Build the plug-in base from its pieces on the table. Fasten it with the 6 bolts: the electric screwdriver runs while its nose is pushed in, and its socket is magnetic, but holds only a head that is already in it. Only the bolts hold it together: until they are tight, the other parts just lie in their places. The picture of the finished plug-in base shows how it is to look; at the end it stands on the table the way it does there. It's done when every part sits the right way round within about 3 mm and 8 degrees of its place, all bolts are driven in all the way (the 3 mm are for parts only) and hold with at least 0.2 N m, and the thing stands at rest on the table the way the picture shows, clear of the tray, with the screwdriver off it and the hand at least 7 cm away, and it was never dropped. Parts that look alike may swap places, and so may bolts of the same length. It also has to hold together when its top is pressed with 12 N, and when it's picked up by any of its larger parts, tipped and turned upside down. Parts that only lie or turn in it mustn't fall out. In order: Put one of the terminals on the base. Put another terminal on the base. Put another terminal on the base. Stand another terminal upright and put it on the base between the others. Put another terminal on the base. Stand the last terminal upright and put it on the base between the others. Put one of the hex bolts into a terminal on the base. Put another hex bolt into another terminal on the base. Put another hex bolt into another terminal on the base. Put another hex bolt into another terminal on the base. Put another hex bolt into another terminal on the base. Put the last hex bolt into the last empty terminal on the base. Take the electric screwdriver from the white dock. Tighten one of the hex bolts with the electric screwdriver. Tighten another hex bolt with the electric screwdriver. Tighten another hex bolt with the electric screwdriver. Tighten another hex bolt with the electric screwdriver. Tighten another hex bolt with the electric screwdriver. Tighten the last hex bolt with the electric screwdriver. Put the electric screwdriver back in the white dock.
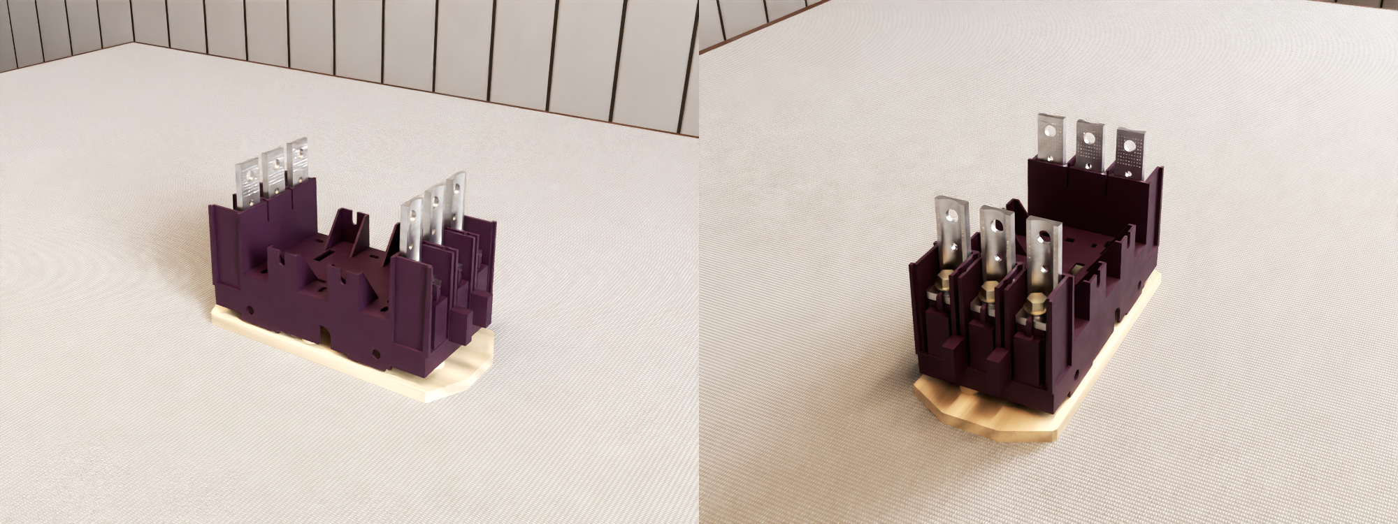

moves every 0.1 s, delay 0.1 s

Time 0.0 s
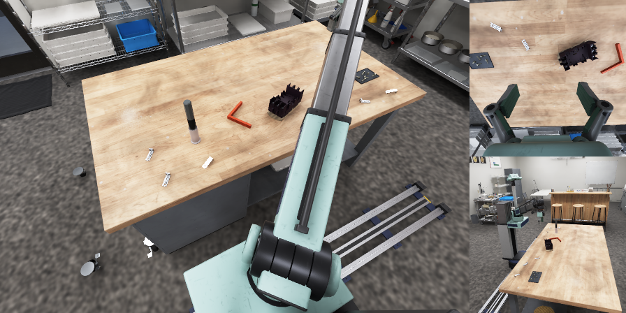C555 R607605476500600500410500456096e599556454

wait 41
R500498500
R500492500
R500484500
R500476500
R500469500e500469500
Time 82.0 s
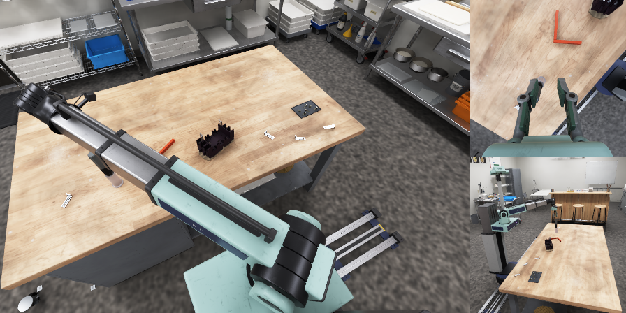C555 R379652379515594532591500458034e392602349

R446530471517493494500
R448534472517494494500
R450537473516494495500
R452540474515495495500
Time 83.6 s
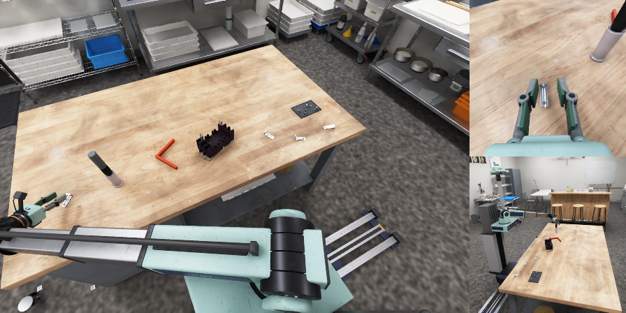C555 R320710347516549585598500481034e334676296

R496511498
R499505499
R500502500
hold
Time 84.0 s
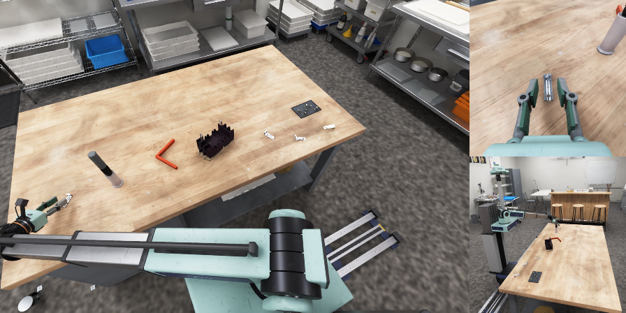C555 R317716346516547587598500482034e332682294

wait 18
R500501500
R500502499500499500500
R500503498500498500500
R500504497500497500500
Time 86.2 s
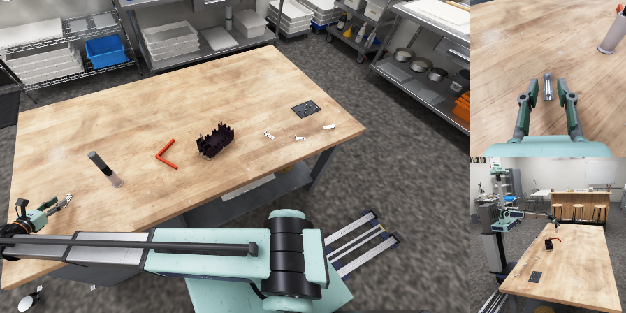C555 R318716346515547587599500483034e332683294

R500506498
R500507499
R500507500
R500507500
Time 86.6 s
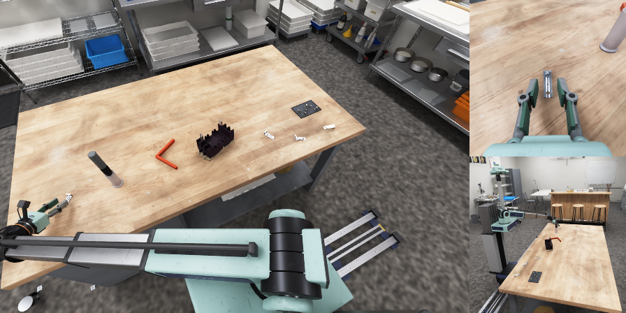C555 R318718345513547587599500485034e333684293

R500506500
R500506500
R500506500
R500505499
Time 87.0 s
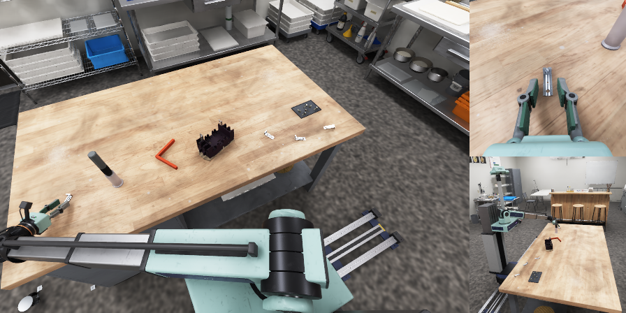C555 R318720345513547587599500485034e333686293

R500504500
R500504500
R500504500
R500504500
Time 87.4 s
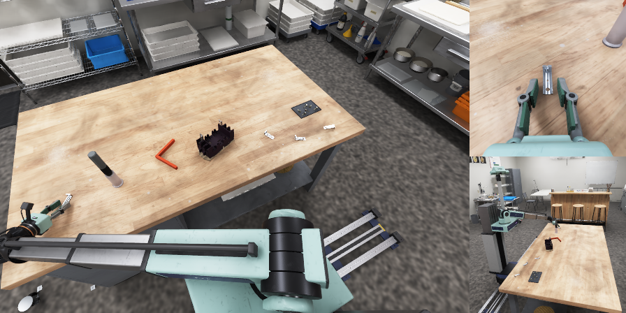C555 R318722345513547587599500485034e333687293

R500504500
R500500500
hold
hold
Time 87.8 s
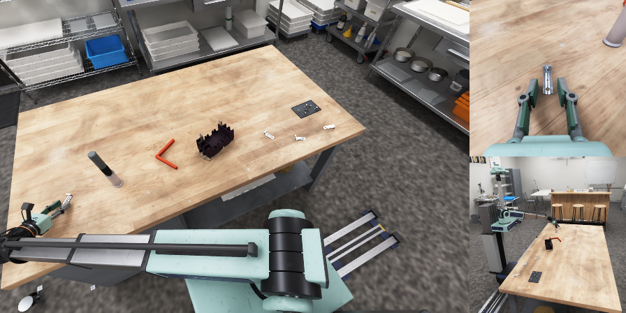C555 R317722345513547587599500485034e333688293

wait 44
R500500500500500500466
hold
hold
hold
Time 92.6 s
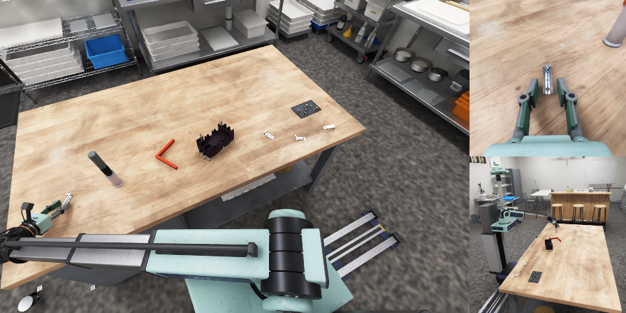C555 R318722345513547587599500485024e333688293

hold
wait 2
R500497500
R501492501
R504483502499500500500
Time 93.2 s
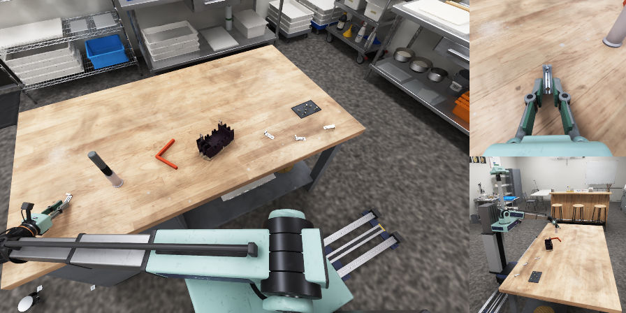C555 R318722345513547587599500485016e333687293

R508473505498500501500
R513463507497501501500
R518453510496502501500
R522447512495502501500
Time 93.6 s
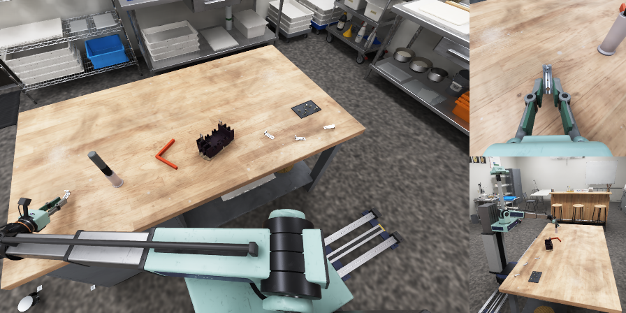C555 R320714347513549586599500485016e336679295

R525442513494503501500
R529442514493503501500
R531443516492503501500
R533446517492503501500
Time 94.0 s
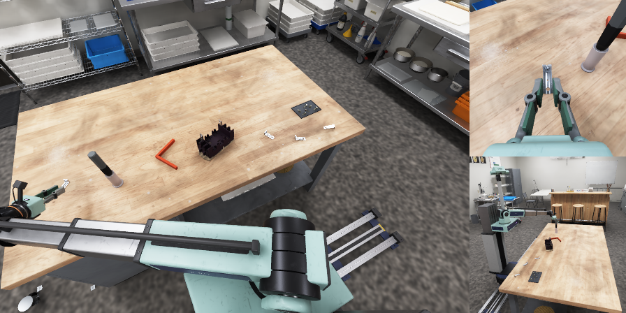C555 R328695351515555582598500482016e343659300

R534448518492503502500
R536450519492504502500
R538450520491504502500
R539451521491504502500
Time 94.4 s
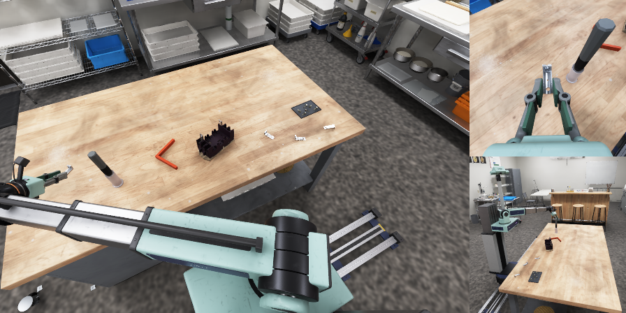C555 R340676357517564575598500478016e354638309

R540452521490504502500
R542453523490504503500
R543454523490504503500
R545456524489505503500
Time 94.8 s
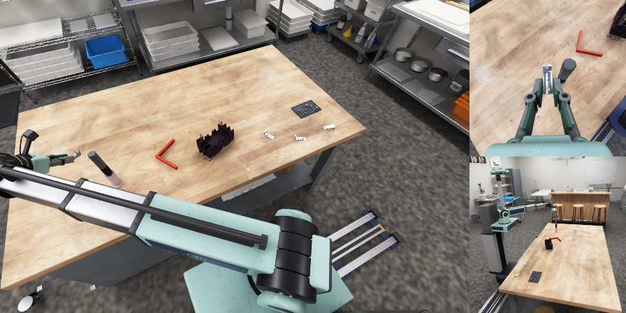C555 R355658366518574565596500473016e370615323

R546458524489505503500
R547460526489505503500
R549462526489505504500
R550465527488505504500
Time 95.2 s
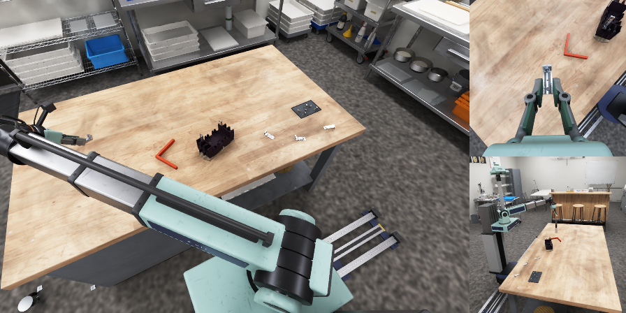C555 R369645373519581555595500468016e381602332

R552469527488505505500
R553472528488505505500
R554476528488505505500
R554479529487505505500
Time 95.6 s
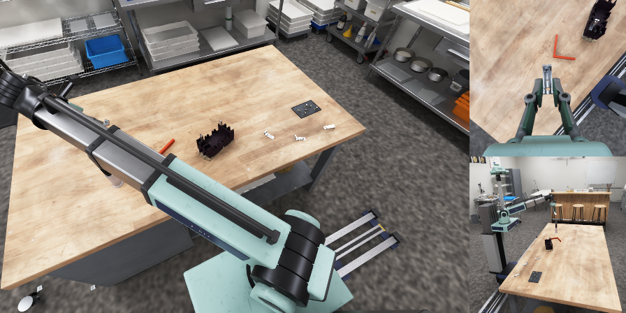C555 R389632384516590540592500462016e403586351

R555483530487506505500
R557486530487506505500
R558491530488506506500
R558495530488505506500
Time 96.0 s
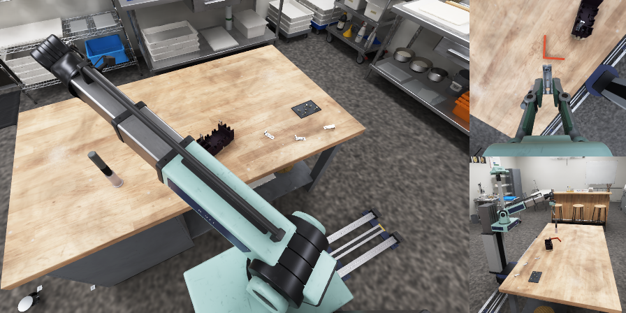C555 R406627393513596526590500456016e417580363

R558500529488505506500
R558505529487505506500
R557509529488506507500
R556513529488506507500
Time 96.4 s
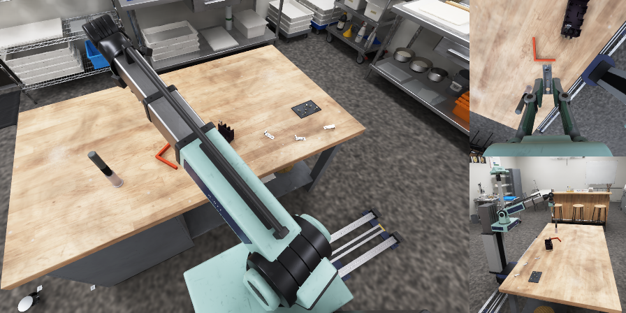C555 R428627404505600508587499450016e443578383

R555517529489506507500
R554522528489505507500
R553526528489505507500
R553529528489505507500
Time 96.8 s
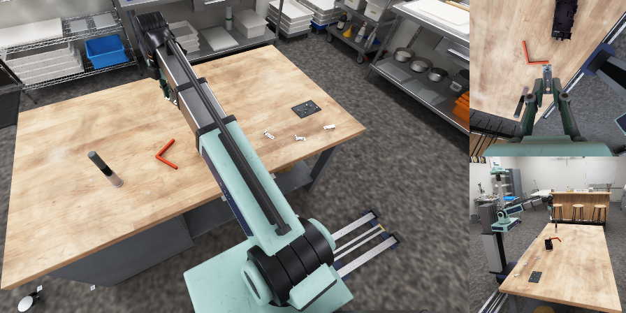C555 R445632413498600496583500445016e459582394

R552533527489505507500
R551535526490505507500
R550538525491505507500
R548541524491505507500
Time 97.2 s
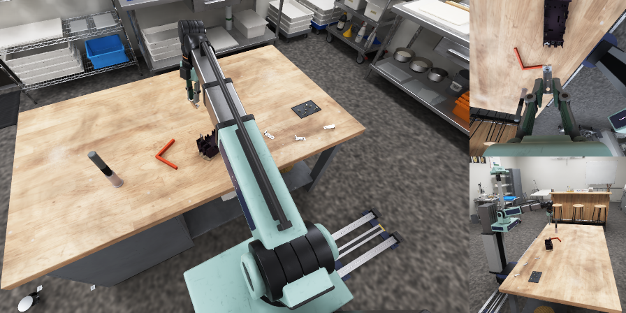C555 R465645423487597481580499440016e483596412

R545544523492504507500
R542547522492504506500
R539549520493504506500
R537552519493503505500
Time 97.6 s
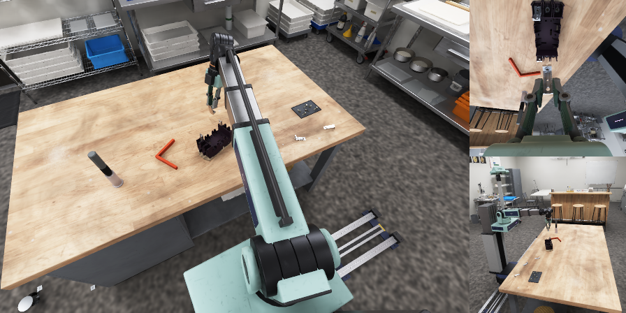C555 R479658430479594473577499436016e496607421

R533552517494503505500
R529551515495503504500
R524546512496502504500
R518539509497502503500
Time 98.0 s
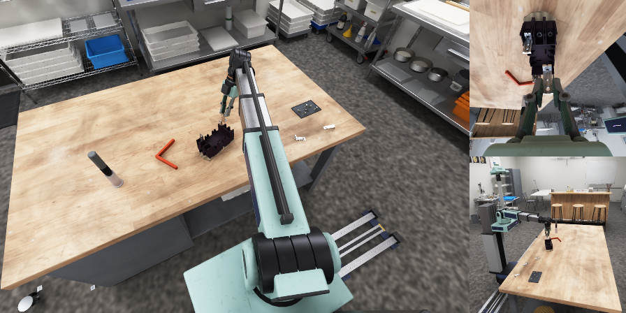C555 R492678437471590466574499433016e512629432

R512529506
R506518503
R503509500
R500504500
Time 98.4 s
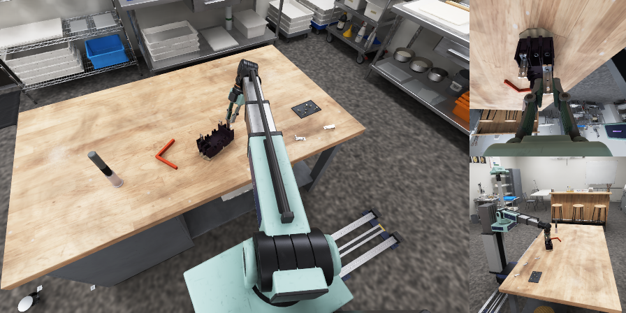C555 R496688439468588465573499432016e516636434

R500501500
hold
hold
hold
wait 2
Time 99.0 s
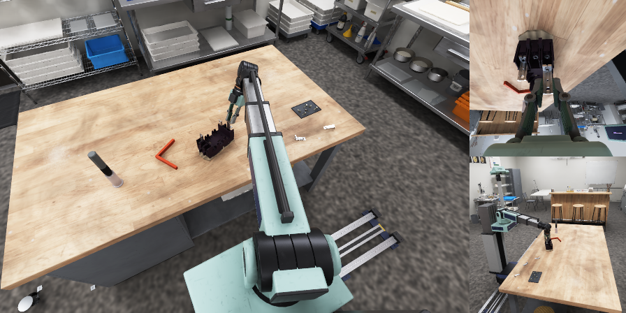C555 R496688439469588465573499432016e516636434

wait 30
R500501500499500501500
R500502500
R501503500498500501500
R501504500498499501500
R501505500497499502500
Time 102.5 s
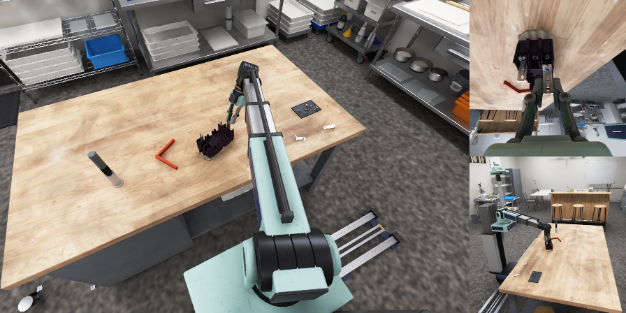C555 R496689439468587464573499432016e516637435

R501506500497499502500
R501506500497500502500
R501506501497500502500
R501507501497500503500
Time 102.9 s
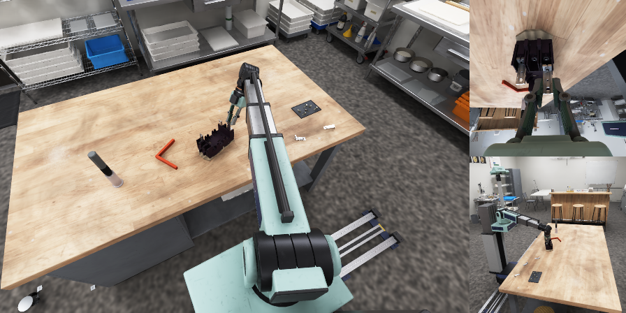C555 R496691439466585460574498433016e517640436

R501507501497500503500
R500506500
R498506499
R498505498
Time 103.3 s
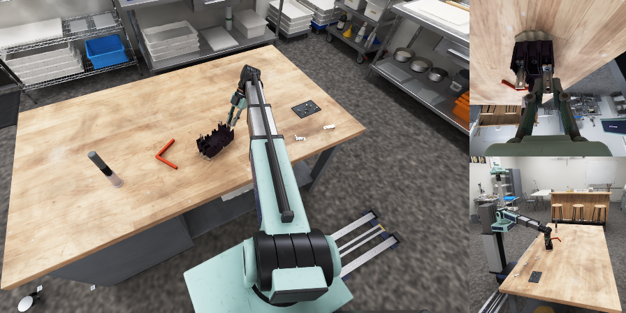C555 R496693439464583458574498433016e519643438

R498504498
R498503499
hold
hold
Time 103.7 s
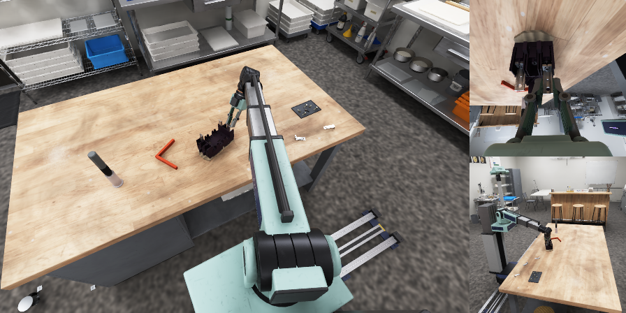C555 R496695439464583458574498433016e518644438

R499501500
R500501499
R501501498
R502501498
R501501499
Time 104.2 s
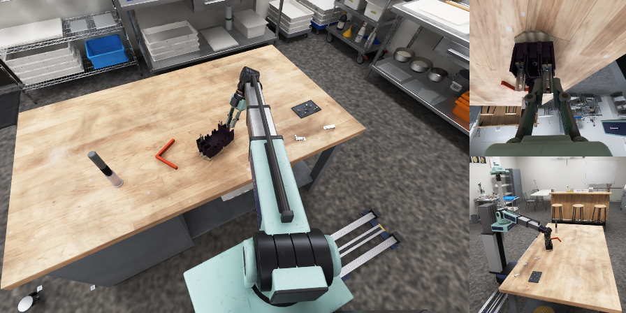C555 R496695439464583458574498433016e518645438

R499501500
R498501502
hold
R499501501
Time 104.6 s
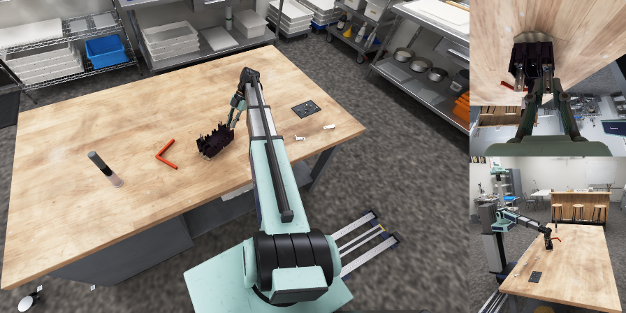C555 R496695439464583458574498433016e518645438

R500501499
R501501498
hold
R501501499
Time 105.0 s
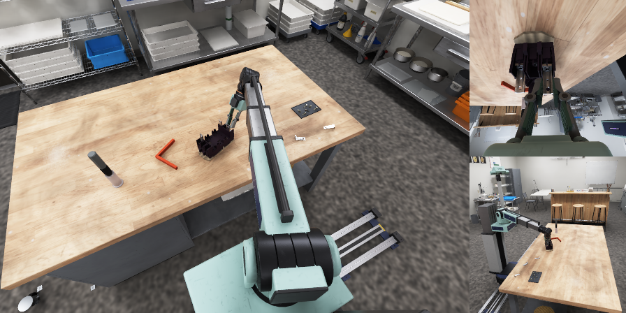C555 R496696439464583458574498433016e518645438

R500502500
R500503500
R500504500
R500505500
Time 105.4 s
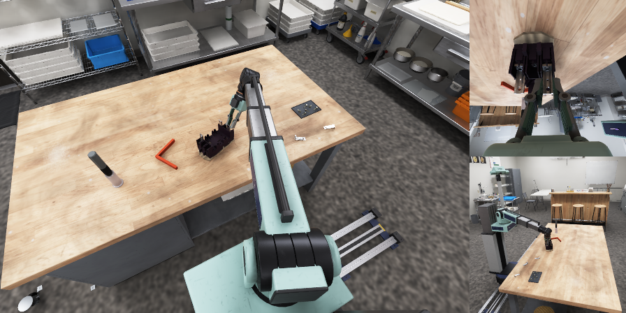C555 R496696439463583458574498433016e518646438

R500505500
R500505500501500499500
R500500500500500500500
hold
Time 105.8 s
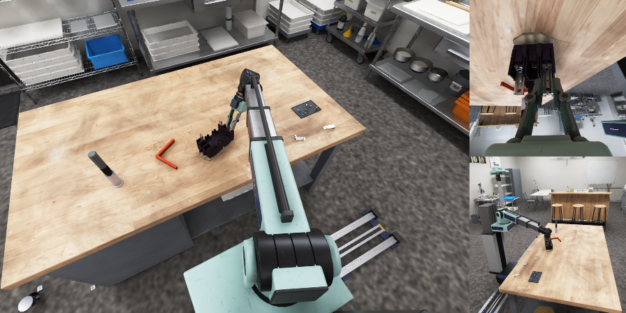C555 R496697439463583458574499433016e518647438

hold
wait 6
R500500500500500499500
hold
hold
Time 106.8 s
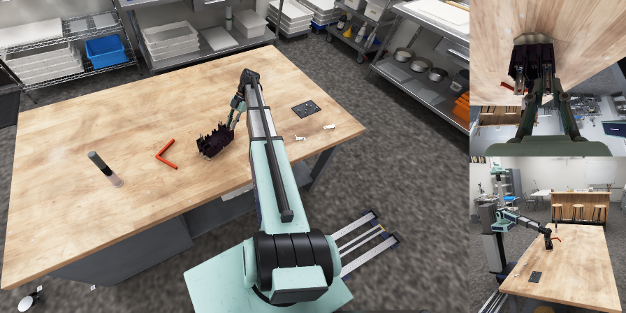C555 R496697439463583458574498433016e518647438

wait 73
R500500500500500500514
R500500500501500500511
hold
hold
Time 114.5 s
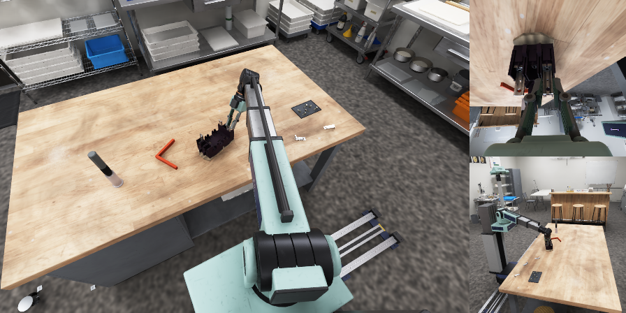C555 R496697439464583458574498433031e518646437

hold
R500498500
R501494500
R502488500
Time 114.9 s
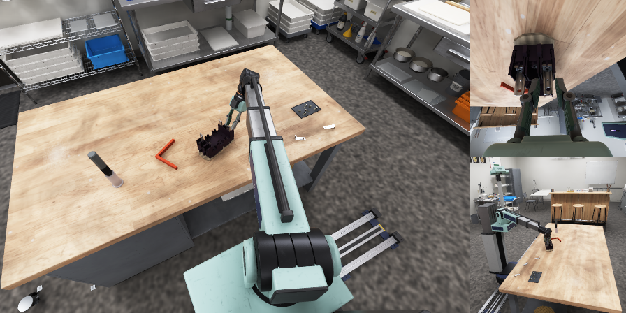C555 R496697439464584459574499433028e518646437

R504483500500501499500
R511482501502502497500
R521485503505504495500
R534492505508506492500
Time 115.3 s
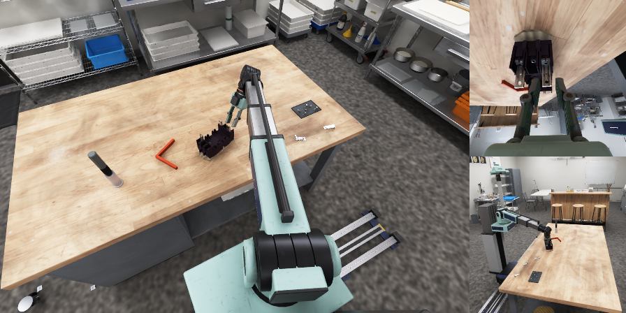C555 R498691439465585460573498431028e520640436

R545499506511509489500
R552505507512510487500
R557508507513511485500
R558510508512511485500
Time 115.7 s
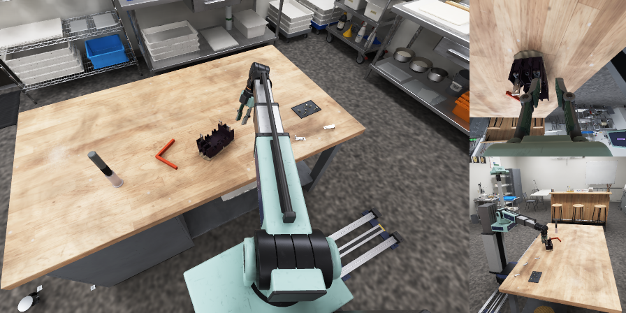C555 R511691441471592472566498425028e528637431

R559511508512511484500
R558511509512511483500
R557512509511511483506
R557512509511511482500
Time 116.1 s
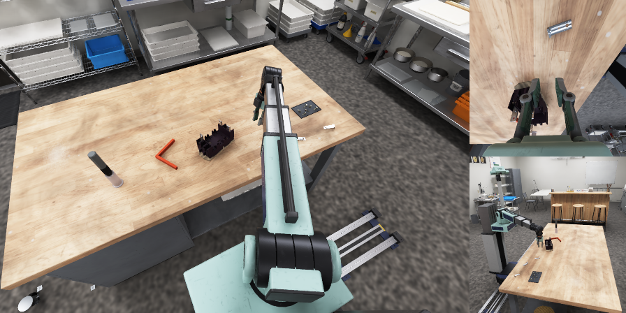C555 R531694444486598489556499417028e537636425

R558512509510511482500
R558512508509511482500
R558512509509511481500
R557513510508511481500
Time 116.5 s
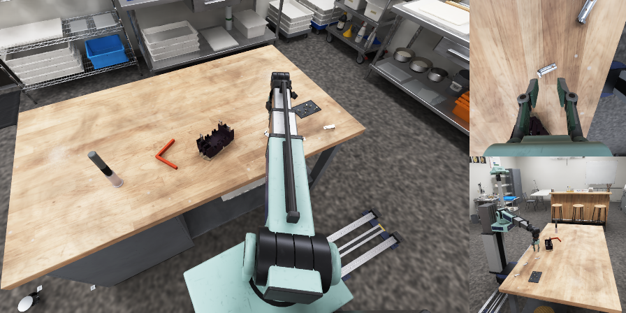C555 R551698447506600502544499410034e545639421

R557512510508512481500
R558512510507512481500
R557512510506512480500
R557513510505511480500
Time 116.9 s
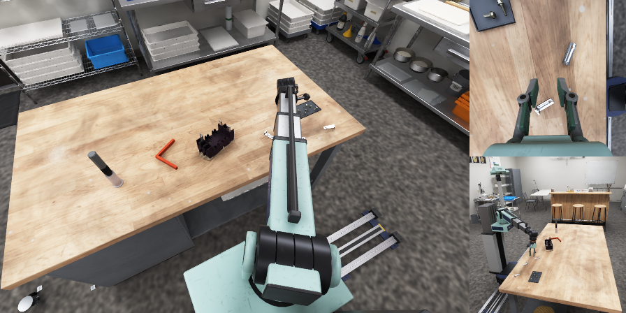C555 R571702450528596508531499405034e551645421

R557514511504511480500
R557514511504511480500
R557513511503511480500
R557513511503512479500
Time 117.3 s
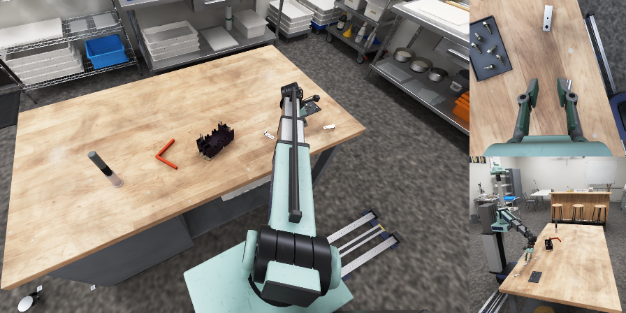C555 R593707454553584508516499401034e559656426

R556513511502512479500
R554513511501511480500
R552513511501510482500
R543512509500508485500
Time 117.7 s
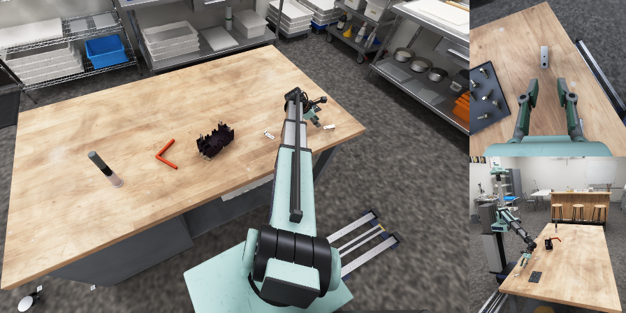C555 R610711458570571502504499400034e565665433

R533511507500507488500
R520508504
R511506501500502496500
R504504500
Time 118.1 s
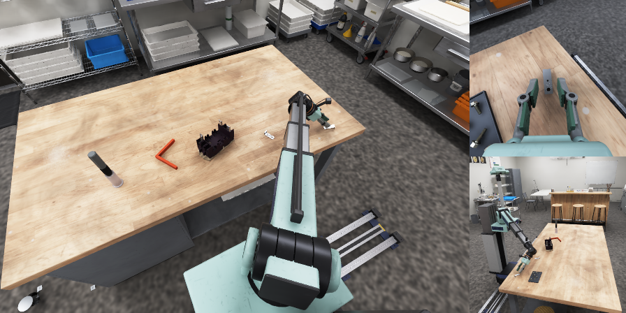C555 R623715460580560496495500400034e572675440

hold
hold
hold
hold
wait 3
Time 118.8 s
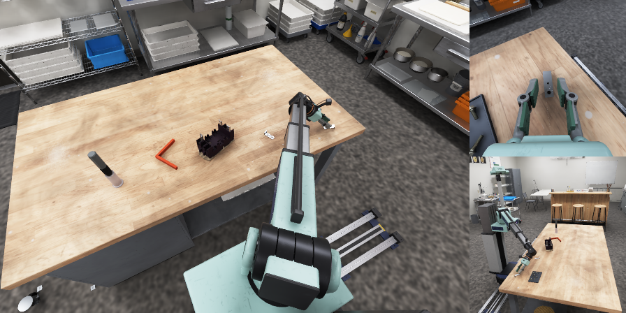C555 R624716460581559496495500400034e572675440

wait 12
R500501500
R500502500
R500504499500499500500
R500505499500498500500
R500506499500497500500
R500507500500497500500
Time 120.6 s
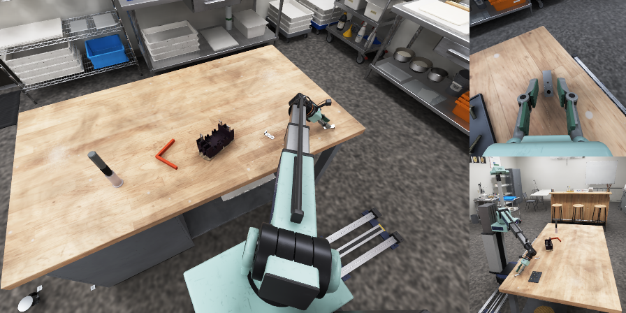C555 R624717460581559497496500400034e572677439

R500507499500497500500
R500507499500497500500
R500507499500497500500
R500506500500497500500
